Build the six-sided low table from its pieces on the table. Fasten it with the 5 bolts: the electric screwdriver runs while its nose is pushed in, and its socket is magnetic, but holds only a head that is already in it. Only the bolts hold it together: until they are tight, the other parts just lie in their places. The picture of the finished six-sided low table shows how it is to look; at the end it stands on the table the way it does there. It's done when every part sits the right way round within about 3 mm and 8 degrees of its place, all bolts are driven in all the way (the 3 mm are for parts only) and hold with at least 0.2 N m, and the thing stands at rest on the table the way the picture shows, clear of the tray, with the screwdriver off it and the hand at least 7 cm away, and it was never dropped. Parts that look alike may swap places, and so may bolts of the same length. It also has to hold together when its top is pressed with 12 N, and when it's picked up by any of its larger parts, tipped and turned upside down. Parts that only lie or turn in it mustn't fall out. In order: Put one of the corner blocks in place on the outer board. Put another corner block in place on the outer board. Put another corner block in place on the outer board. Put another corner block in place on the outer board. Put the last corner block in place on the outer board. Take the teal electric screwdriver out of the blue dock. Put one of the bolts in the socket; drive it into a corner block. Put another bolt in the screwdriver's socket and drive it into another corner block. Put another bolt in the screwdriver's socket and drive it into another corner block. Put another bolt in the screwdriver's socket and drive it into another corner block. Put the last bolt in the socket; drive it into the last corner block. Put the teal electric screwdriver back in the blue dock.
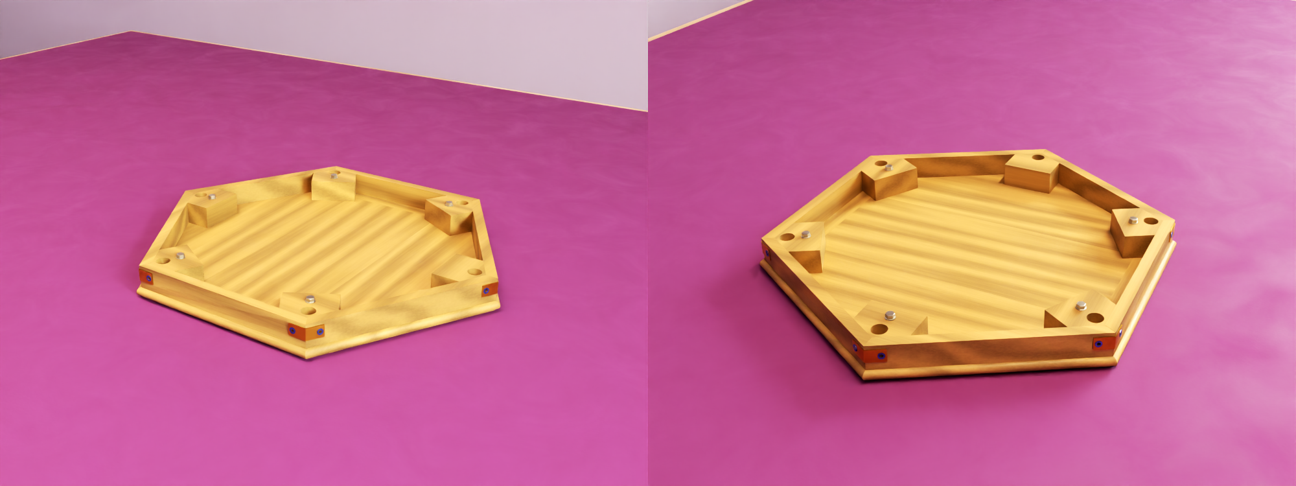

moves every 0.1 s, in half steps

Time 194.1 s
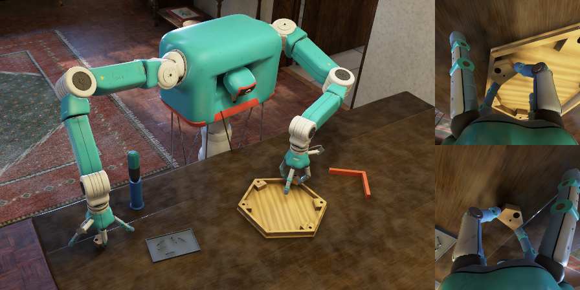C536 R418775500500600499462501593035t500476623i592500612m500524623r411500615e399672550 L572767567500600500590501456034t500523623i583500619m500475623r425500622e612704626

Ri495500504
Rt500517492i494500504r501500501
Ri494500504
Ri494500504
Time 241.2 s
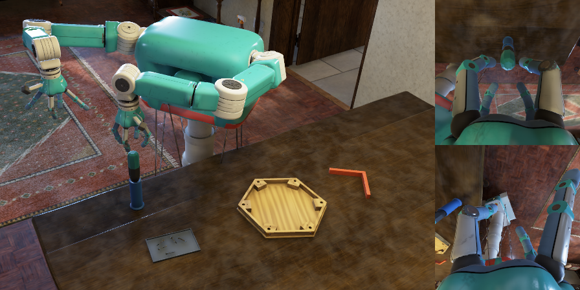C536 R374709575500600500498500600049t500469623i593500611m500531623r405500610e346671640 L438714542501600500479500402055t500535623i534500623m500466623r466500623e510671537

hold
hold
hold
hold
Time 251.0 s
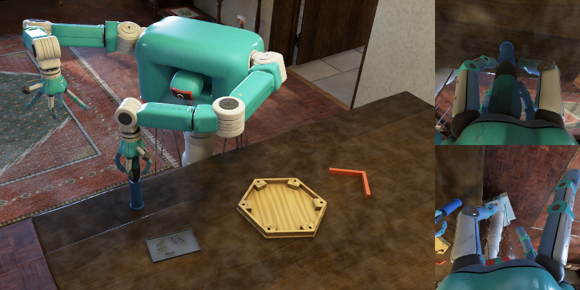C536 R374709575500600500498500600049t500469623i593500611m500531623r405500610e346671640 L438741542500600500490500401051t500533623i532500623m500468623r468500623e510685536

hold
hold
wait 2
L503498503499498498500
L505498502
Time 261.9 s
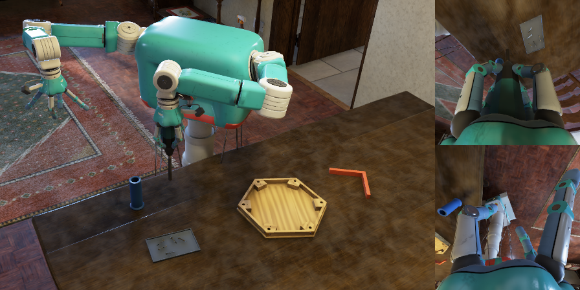C536 R374709575500600500498500600049t500469623i593500611m500531623r405500610e346671640 L468705530500600500570500428026t500519622i520500622m500479622r480500622e539664529

Li459498466r541498465 B500500502
R505498496500498500500 L507494501500498500500i459498466r541498465 B500500510
R512498484500496500500 L519494498500496500500i459498466r541498465 B500500522
R523496473500492500500 L533496496500492500500i460498466r541498465 B500501535
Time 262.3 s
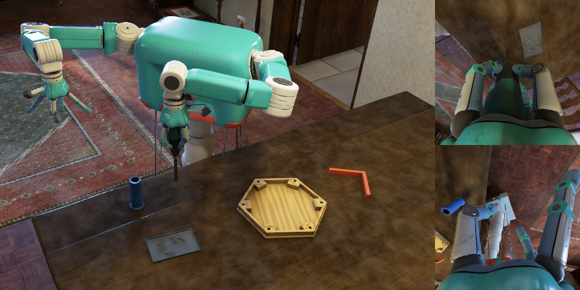C536 R377709570500600500494500600049t500469623i593500611m500531623r405500610e346671633 L472705530500600500573499431026t500519622i520500622m500479622r480500622e544664531

R529496466500490500500 L542496498500490500500i460498466r541498465 B500502545
R530498465500490500500 L542494497500490500500i460498466r541498465 B500503553
R530498469500492500500 L539494497500492500500i460498466r541498465 B500505561
R532496474498494501500 L538494502500492500500i460498466r541498465 B500507567
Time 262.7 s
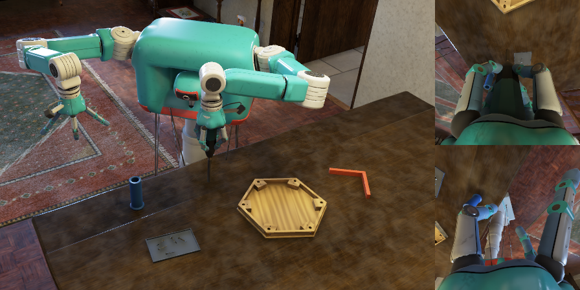C536 R395709547500600500471500596049t500469623i593500611m500531623r405500610e353672603 L498705529501600500587499450026t500519622i520500622m500479622r480500622e567665543

R532494480498494500500 L534494504500494500500i460498466r541498465 B500510570
R526496487 L527494505500496500500i460498466r541498465 B500513572
R521498493500498500500 L521496504i460498466r541498465 B500515571
R516498499500498500500 L516496501i460498466r541498465 B500518569
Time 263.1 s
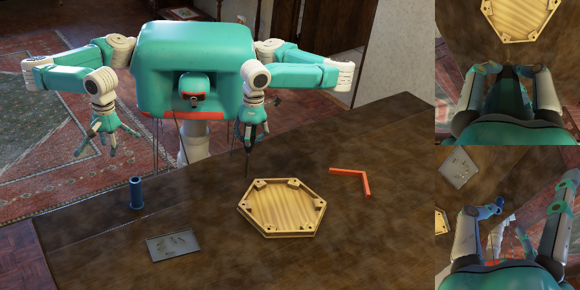C536 R427709525500600500445500583049t500469623i593500611m500531623r405500610e368672569 L530705538500600500597500477026t500519622i520500622m500480622r480500622e591665567

R510496504 L512494500i460498466r541498465 B500521564
R502496508500502500500 L504494498500502500500i460498466r541498465 B499524559
R493496511500504500500 L496494498500504500500i460498466r541498465 B499527552
R488496512500506500500 L491494494500504500500i460498466r541498465 B499529545
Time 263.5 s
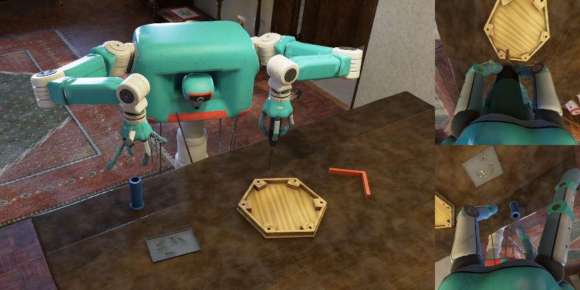C536 R448709516500600500431500573049t500469623i593500611m500531623r405500610e383672546 L548705546500600500600500494026t500519622i520500622m500480622r480500622e603665589

R485498511500506500500 L490494490500506500500i460498466r541498465 B498532534
R474498512500508500500 L483496486500508500500i460498466r541498465 B498534523
R467496516498510499500 L476494488500508500500i460498466r541498465 B497535517
R470494516498508499500 L479492488500508500500i460498466r541498465
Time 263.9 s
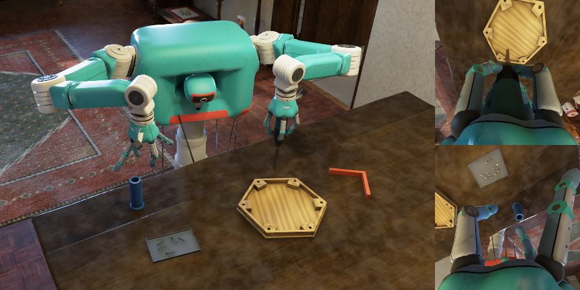C536 R451709515499600499431500572049t500469623i593500611m500531623r405500610e385672539 L551705546500600500600500496026t500519622i520500622m500480622r480500622e603665594

R466496515500508500500 L475494484500510500500i460498466r541498465
R474498511 L481494488498506499500i460498466m499541466r541498465
R488498505500504500500 L491496495i460498466m499541466r541498465
R497496503500502500500 L498494499t500472480i460498466m499541466r541498465
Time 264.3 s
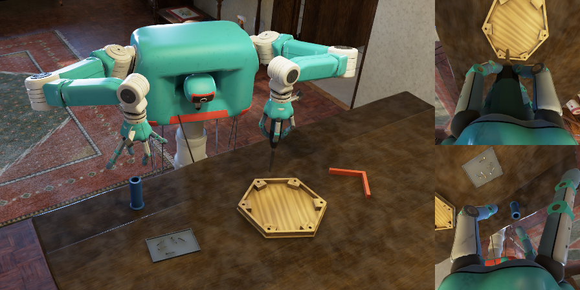C536 R446709517500600499434500575049t500469623i593500611m500531623r405500610e380672542 L547705543500600500600500491026t500519622i520500622m500480622r480500622e600665591

L498494501500502500500i460498466m499541466r541498465
Li460498466m499541466r541498465
R499498502 Li460498466m499541466r541498465
Li460498466m499541466r541498465
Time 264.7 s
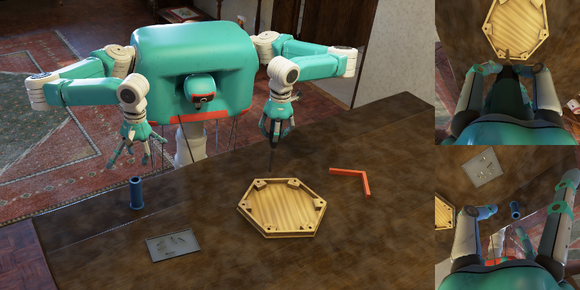C536 R446709517500600499434500575049t500469623i593500611m500531623r405500610e380672542 L547705543500600500600500490026t500519622i520500622m500480622r480500622e599665591

Li460498466m499541466r541498465
Li460498466m499541466r541498465 B500500500
Li460497466m499541466r541498465
R499498498 Li460497466m499541466r541498465
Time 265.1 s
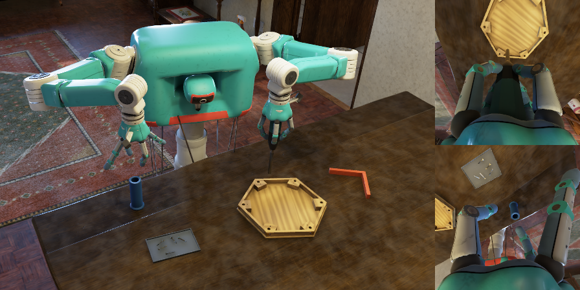C536 R445709516500600500435500576049t500469623i593500611m500531623r405500610e380672542 L546705541500600501599500490026t500519622i520500622m500480622r480500622e599665589

R510494503500498500500 L507494510500498500500i460497466m499541466r541498465
R507492506 Li460497466m499541466r542498465
R498498501 L498494501i460497466m499541466r542497465
R492500500500502500500 L493496494500502500500i460497466m499541466r542497464
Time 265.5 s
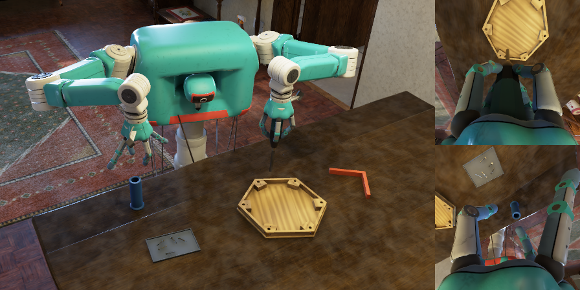C536 R447709517500600500433500574049t500469623i593500611m500531623r405500610e381672541 L547705544500600500600500491026t500519622i520500622m500480622r480500622e600665591

Li460497466m499541466r541497464
R498496506 L499494504i460497466m499542466r541497464
R498496506 Li460497466m499542466r541497465
Li460497466m499542466r541497465
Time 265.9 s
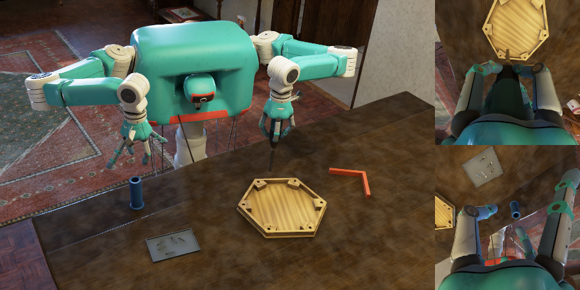C536 R446709517500600500434500575049t500469623i593500611m500531623r405500610e380672541 L547705544500600500600500490026t500519622i520500622m500480622r480500622e599665591

R498498501 L498496499i460497466m499541466r541497465
Li460497466m499541466r541497465
Li460497466m499541466r542497465
Li460497466m499542466r542497464
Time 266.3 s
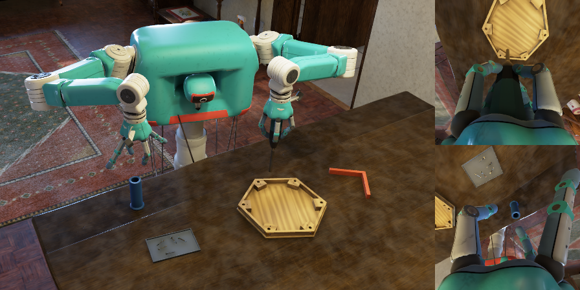C536 R446709517500600500434500575049t500469623i593500611m500531623r405500610e380672541 L547705543500600500600500490026t500519622i520500622m500480622r480500622e599665591

Li460497466m499542466r542497464
Li460497466m499542466r541497464
Li460497466m499542466r541497464
Li460497466m499542466r541497464
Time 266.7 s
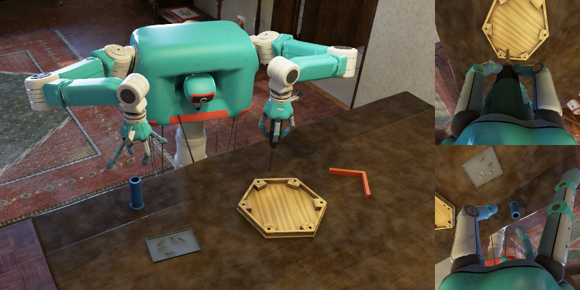C536 R446709517500600500434500575049t500469623i593500611m500531623r405500610e380672541 L547705543500600500600500490026t500519622i520500622m500480623r480500622e599665591

Li460497466m499542466r542497465
Li460497466m499542466r542497465
Li460497466m499542466r542497464
Li460497466m499542466r542497464
Li460497466m499542466r542497464
Li460497466m499542466r542497464
Li460497466m499542466r542497464
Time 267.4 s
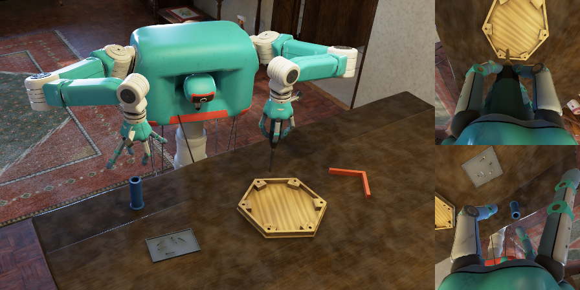C536 R446709517500600500434500575049t500469623i593500611m500531623r405500610e380672541 L547705543500600500600500490026t500519622i520500622m500480623r480500622e599665591

Li460497466m499542465r542497464
Li460497466m499542465r542497464
Li460497466m499542465r542497464
Li460497466m499542465r542497464
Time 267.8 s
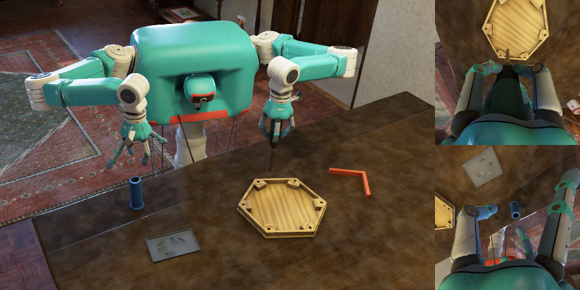C536 R446709517500600500434500575049t500469623i593500611m500531623r405500610e380672541 L547705543500600500600500490026t500519622i520500622m500480623r480500622e599665591

Li460497466m499542465r542497464
Li460497466m499542465r542497464
Li460497466m499542465r542497464
Li460497466m499542465r542497464
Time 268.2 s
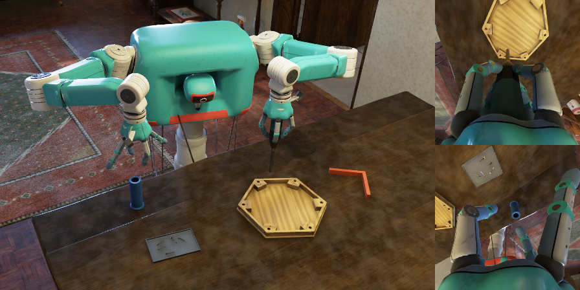C536 R446709517500600500434500575049t500469623i593500611m500531623r405500610e380672541 L547705543500600500600500490026t500519622i520500622m500480623r480500622e599665591

Li460497466m499542465r542497464
Li460497466m499542465r542497464
Li460497466m499542465r542497464
Li460497466m499542465r542497464
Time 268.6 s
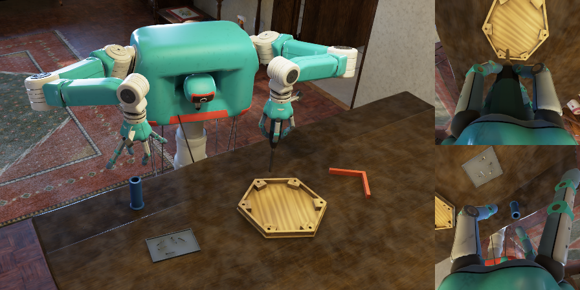C536 R446709517500600500434500575049t500469623i593500611m500531623r405500610e380672541 L547705543500600500600500490026t500519622i520500622m500480623r480500622e599665591

Li460497466m499542465r542497464
Li460497466m499542465r542497464
Li460497466m499542465r542497464
Li460497466m499542465r542497464
